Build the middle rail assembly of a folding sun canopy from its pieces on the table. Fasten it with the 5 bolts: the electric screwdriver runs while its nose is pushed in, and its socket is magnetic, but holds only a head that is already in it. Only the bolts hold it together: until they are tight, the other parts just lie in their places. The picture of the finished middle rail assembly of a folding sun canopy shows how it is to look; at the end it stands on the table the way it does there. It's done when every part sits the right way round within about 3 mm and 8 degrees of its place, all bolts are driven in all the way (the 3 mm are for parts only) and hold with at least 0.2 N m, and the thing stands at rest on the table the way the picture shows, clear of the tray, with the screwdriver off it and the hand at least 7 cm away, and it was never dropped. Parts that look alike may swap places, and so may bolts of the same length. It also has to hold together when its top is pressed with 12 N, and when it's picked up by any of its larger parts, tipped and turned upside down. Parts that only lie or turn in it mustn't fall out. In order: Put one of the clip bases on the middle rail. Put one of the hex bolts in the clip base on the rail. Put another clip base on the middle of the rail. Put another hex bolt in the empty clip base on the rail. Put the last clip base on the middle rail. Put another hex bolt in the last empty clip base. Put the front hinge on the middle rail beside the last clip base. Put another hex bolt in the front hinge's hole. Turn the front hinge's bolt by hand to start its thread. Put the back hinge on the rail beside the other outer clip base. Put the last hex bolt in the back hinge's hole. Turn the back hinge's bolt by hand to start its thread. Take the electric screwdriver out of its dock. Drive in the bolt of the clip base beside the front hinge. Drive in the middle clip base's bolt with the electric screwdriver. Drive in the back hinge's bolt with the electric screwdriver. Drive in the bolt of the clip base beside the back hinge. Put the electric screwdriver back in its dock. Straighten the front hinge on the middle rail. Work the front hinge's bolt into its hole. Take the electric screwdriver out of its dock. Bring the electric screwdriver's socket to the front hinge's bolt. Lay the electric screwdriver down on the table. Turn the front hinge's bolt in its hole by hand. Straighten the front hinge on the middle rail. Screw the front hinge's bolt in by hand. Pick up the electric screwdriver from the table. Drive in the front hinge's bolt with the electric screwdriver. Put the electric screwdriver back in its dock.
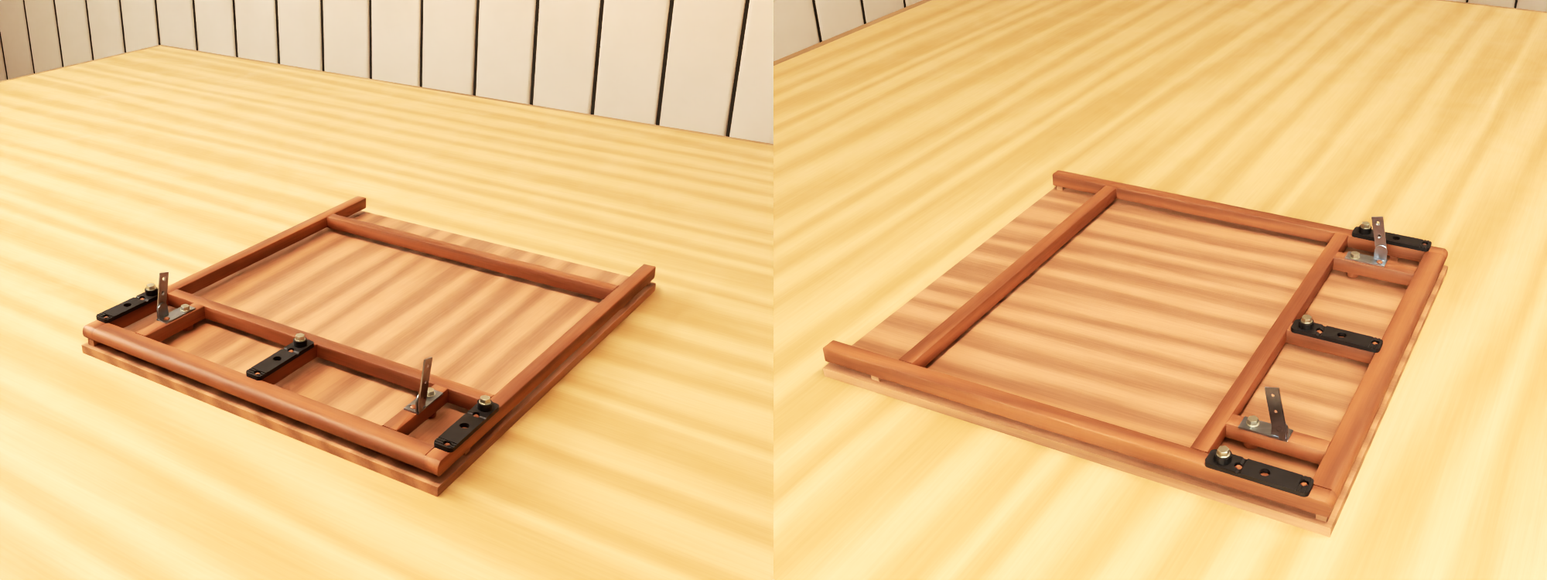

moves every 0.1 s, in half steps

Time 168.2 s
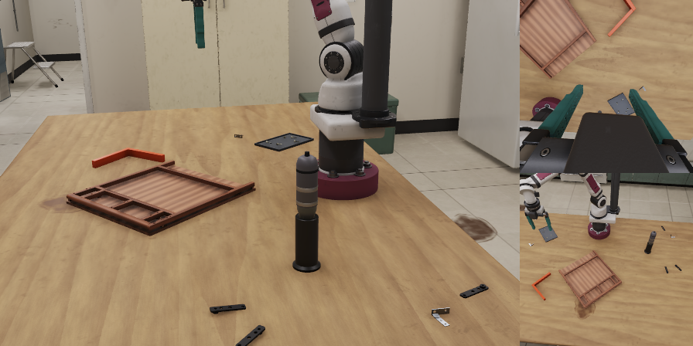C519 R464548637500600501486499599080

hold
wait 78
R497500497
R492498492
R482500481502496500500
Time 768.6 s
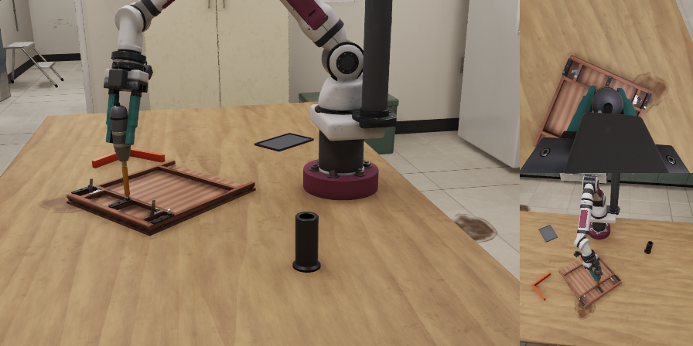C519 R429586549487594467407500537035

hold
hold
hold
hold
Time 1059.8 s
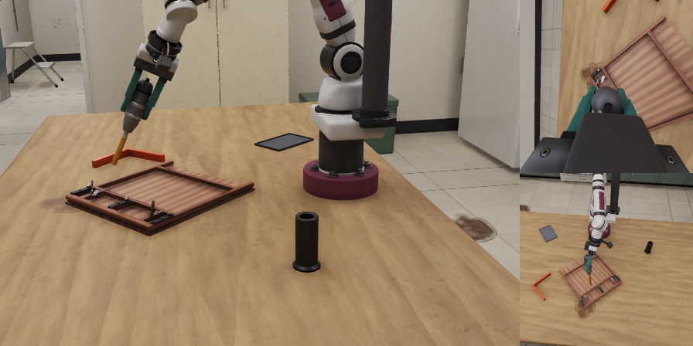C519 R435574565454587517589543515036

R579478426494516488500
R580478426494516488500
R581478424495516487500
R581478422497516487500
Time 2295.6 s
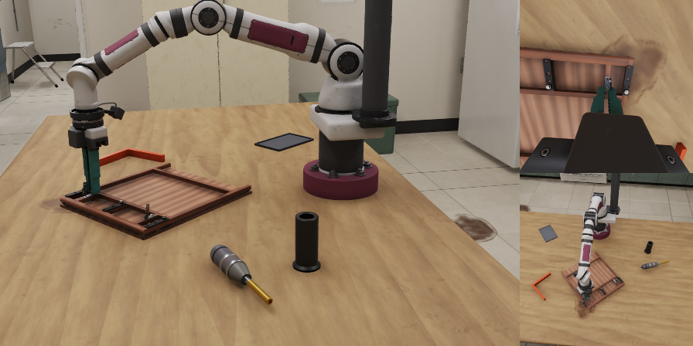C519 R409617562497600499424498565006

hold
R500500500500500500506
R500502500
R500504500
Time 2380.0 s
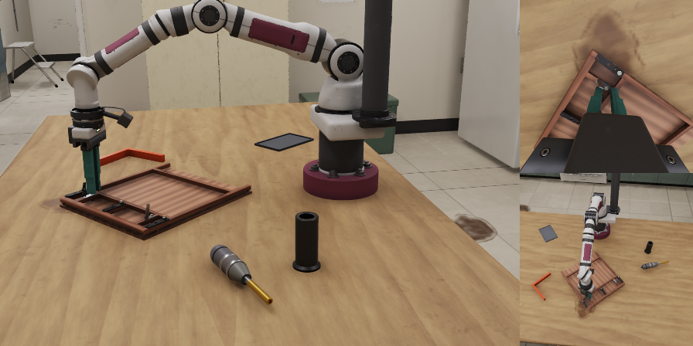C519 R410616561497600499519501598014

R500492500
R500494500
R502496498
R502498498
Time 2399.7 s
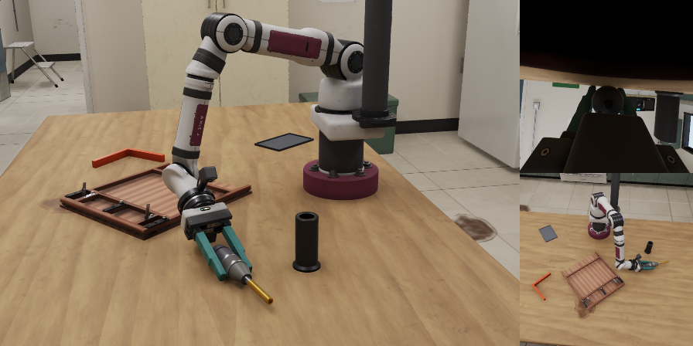C519 R490621473543539419588500547036

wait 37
R500498500
R500494500
R500484500
R498472500
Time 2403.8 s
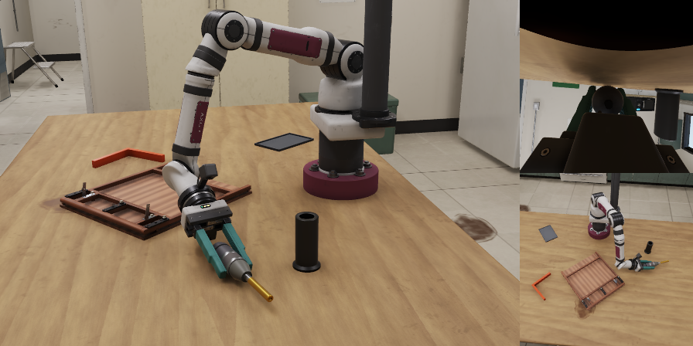C519 R490619473543540419588500547036

R498462500
R500456502
R494452507499498506500
R487452513497498514500
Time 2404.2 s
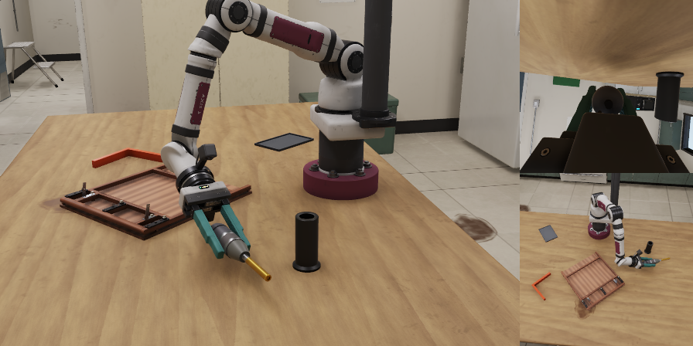C519 R489610474542541419588503547036

R473454529494496525500
R457454546493494541500
R442456557492490554500
R434458563494488564500
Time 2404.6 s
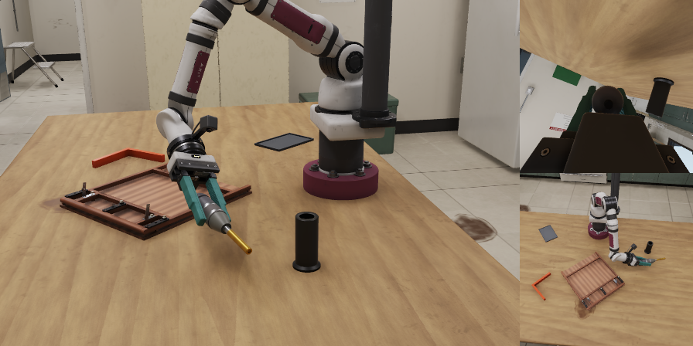C519 R479600484532549419580532551036

R429460568497484567500
R426460573499482569500
R423462575501480568500
R421464574505478567500
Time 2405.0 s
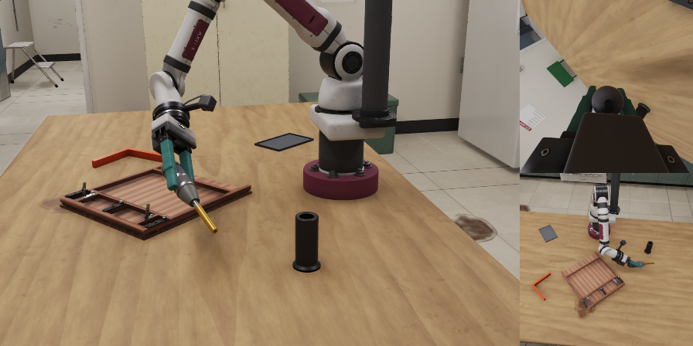C519 R464593499516560422548564559036

R421466576510476566500
R421468578512474564500
R423470579516472563500
R423472577519470560500
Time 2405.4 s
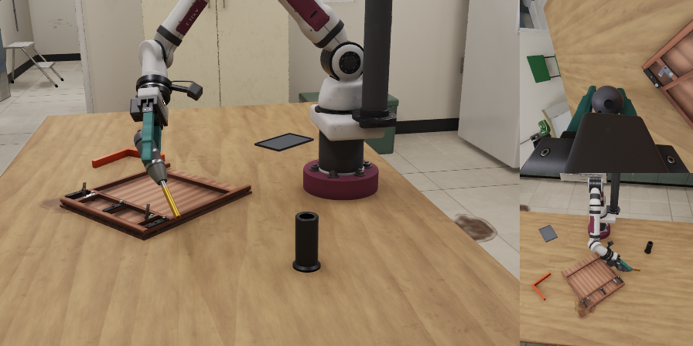C519 R449586515500571430504570571036

R425474577522468556500
R425474579524466555500
R424476583527462551500
R421476585528460547500
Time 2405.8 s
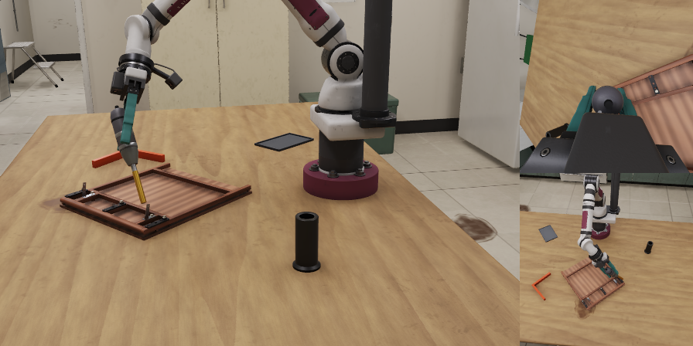C519 R434581532489581442461550577036

R423478585529460544500
R423482587531458542500
R426486584534456539500
R426490580534456532500
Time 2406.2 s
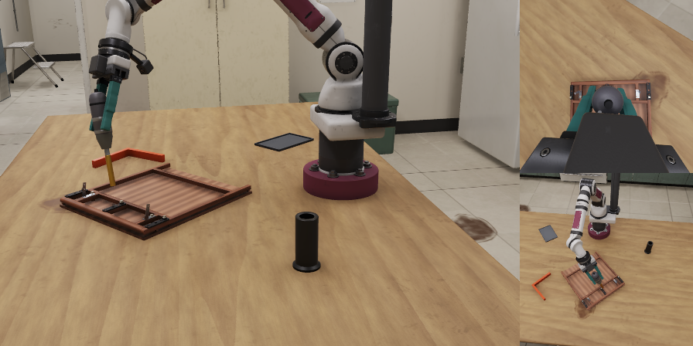C519 R418578549482588456428519567036

R435494567529464525500
R446502555522470519500
R465506537515480514500
R481510520508490508500
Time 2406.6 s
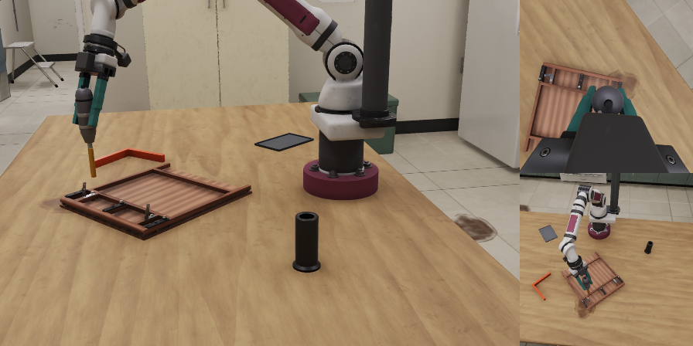C519 R409579559479591465416501554036

R492508508505496505500
hold
hold
hold
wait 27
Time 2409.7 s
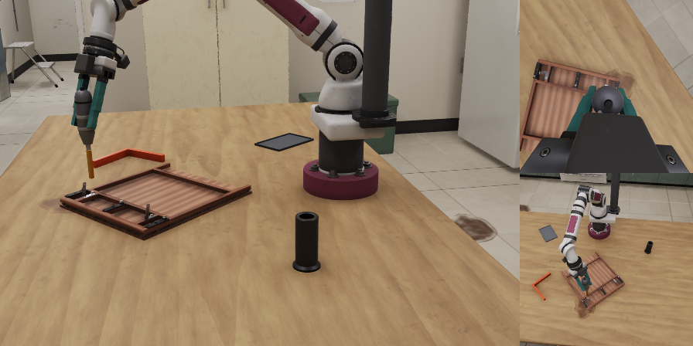C519 R408580560478592467415499553036

R500506500
R500514498
R500518498
R498516500
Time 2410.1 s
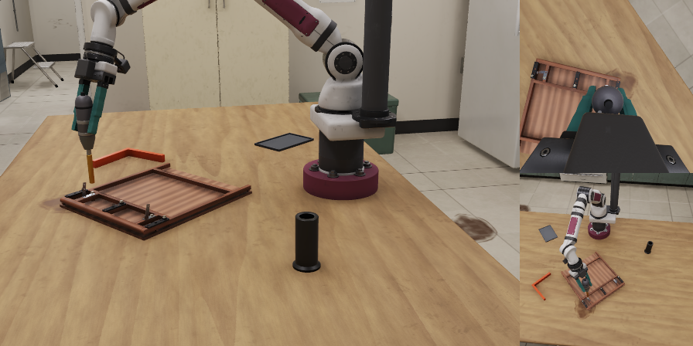C519 R408583560478592467415499553036

R498516500
R498514500
R498510500
R500506502
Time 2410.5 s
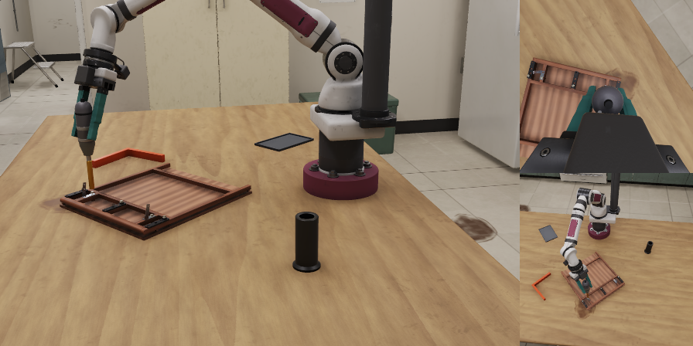C519 R408586559478592467415499553036

R500504502
hold
R500500500
R500502500
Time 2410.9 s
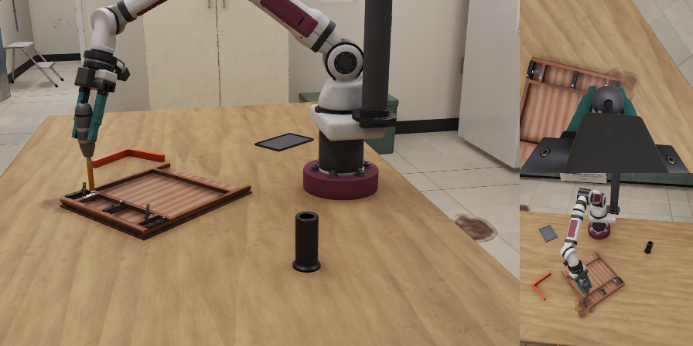C519 R408586560478592467415499553036

hold
hold
R500500500
R500502500
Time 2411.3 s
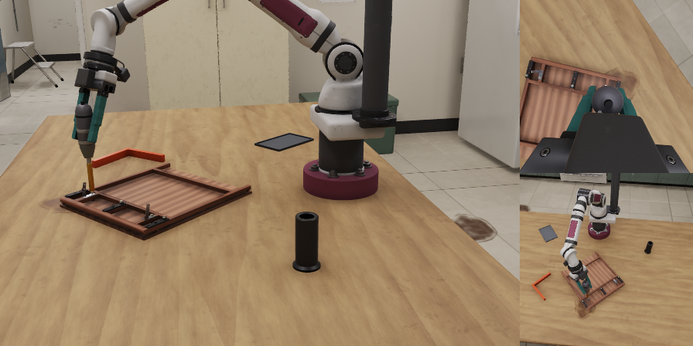C519 R408587560478592467415499553036

hold
R498500500
hold
R500498498
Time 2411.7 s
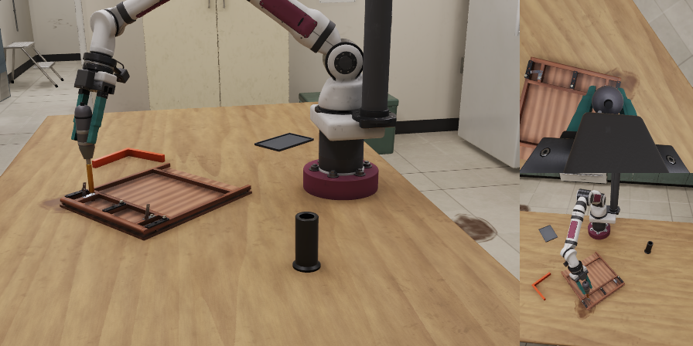C519 R408587559478592467415499553036

R502498500
R502498502
R501498504
R499500504
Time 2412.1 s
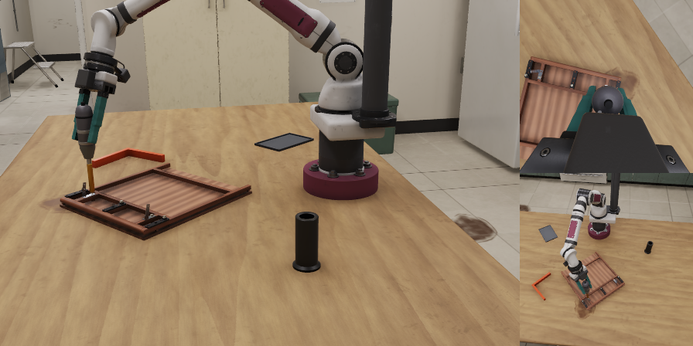C519 R408587560478592467415499553036

R498500502
R496500499
R497500497
R498502498
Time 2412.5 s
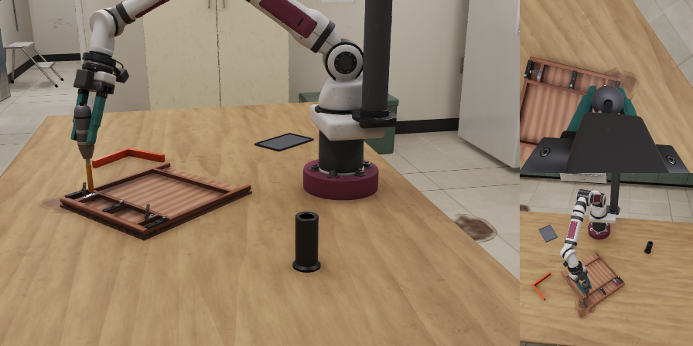C519 R407587560478592467415499553036

R502502498
hold
R502502500
hold
hold
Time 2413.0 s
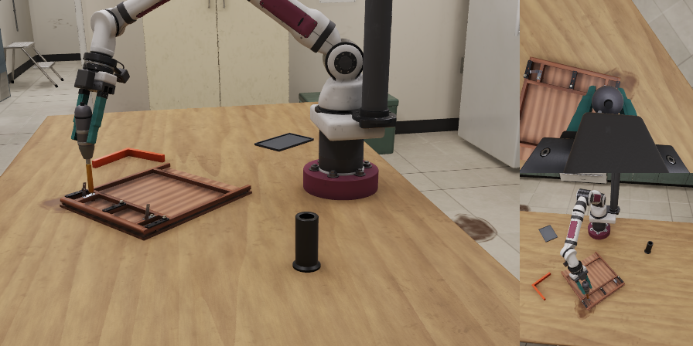C519 R408587560478591466415499553036

hold
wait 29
R500500500
R500498502
R500496500
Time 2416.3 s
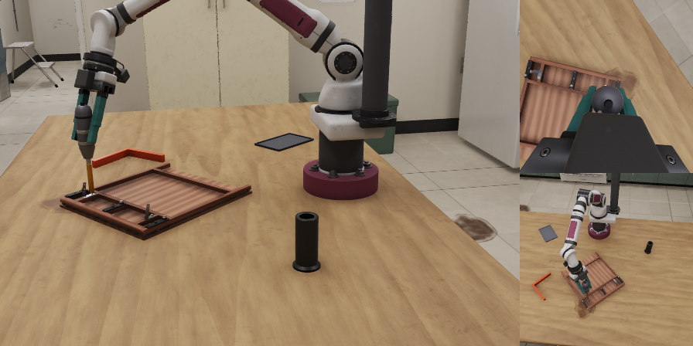C519 R408587560478592466415499553036

R502496500
hold
R502498500
hold
R500500500
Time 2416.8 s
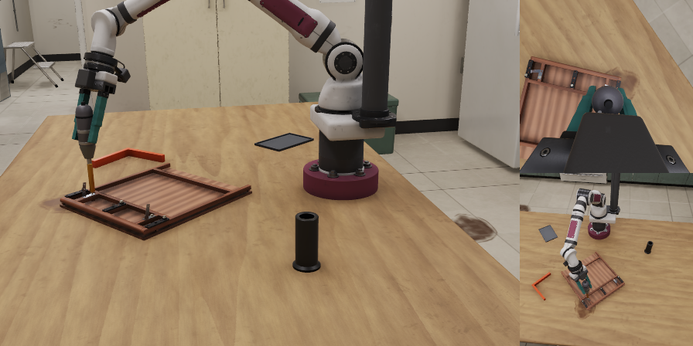C519 R408587560478592467415499553036

R500500500
hold
hold
R500500500
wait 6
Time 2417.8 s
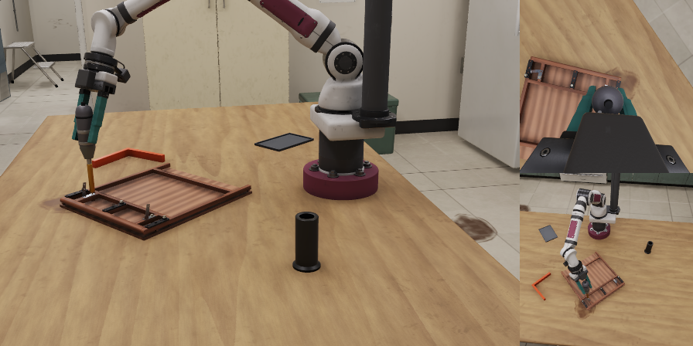C519 R408587560478592466415499553036

hold
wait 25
R500500498500496500500
R498500498500488500500
R498500498500482500500
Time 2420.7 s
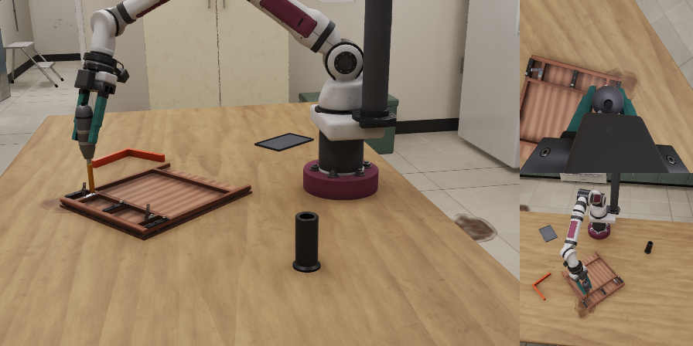C519 R408587560479592466413499550036

R500500498500480500500
R502500498500480500500
R504500501500480500500
R504500501500480500500
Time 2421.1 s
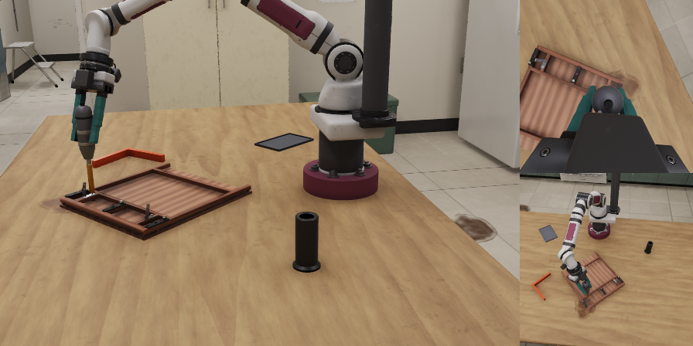C519 R408588559485592463407499536036

R502500502500482500500
R500500502500482498500
R498500500500480498500
R498500498500480500500
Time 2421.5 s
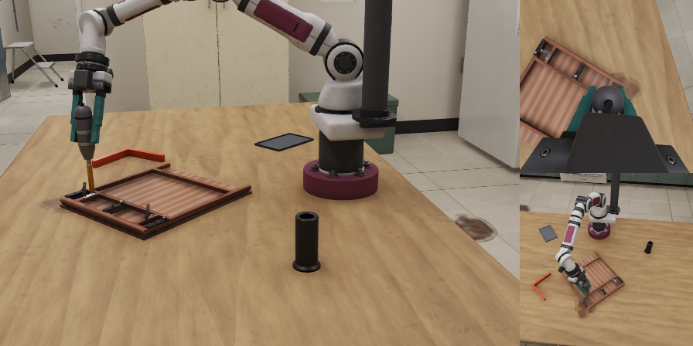C519 R408588559491592462403500523036

R500498498500480502500
R502498498500484502500
hold
R500498502
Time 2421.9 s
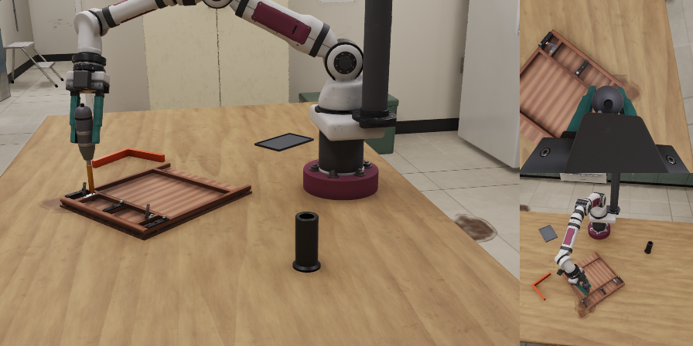C519 R409588559494592461401499512036

hold
hold
hold
hold
